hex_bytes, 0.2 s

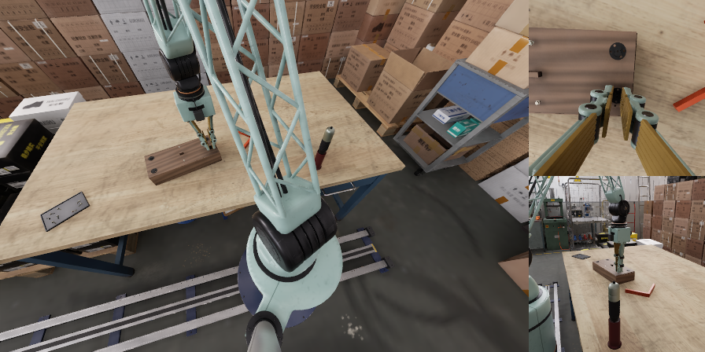R -250 577 579, 0 100 0, 92 0 38, 13. Base. Camera 668, 0 82 57, 100 0 0

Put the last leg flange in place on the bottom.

7DB7FA814800800800F5B800800800
